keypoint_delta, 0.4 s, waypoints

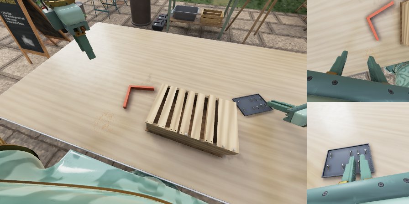R 519 409 258, -23 55 80, 96 0 28, 11. L -216 212 337, 0 100 -1, 67 -1 -74, 49. Base. Head 18 57. Camera 457, 0 84 55, 100 0 0

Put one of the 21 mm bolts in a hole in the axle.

R489531540502497501493498499 L500500500 B500500500
